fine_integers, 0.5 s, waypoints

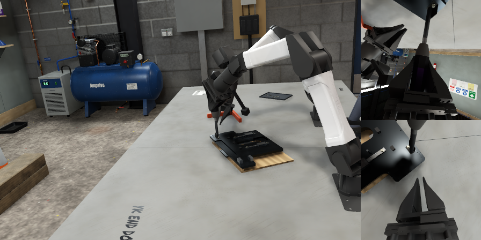R 476 -124 57, 27 52 -81, 95 -3 30, 11. L 479 -43 145, 61 -49 -63, 62 79 -1, 30. Camera 276 1222 540, 25 -91 -32, -97 -23 -10
47565,-12394,5738,-19470,-20552,-8851,1077,47912,-4338,14489,7360,21549,-3689,2972

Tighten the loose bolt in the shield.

47566,-12395,5738,-19453,-20588,-9042,1085,48633,-4786,18889,7249,21081,-3828,2001
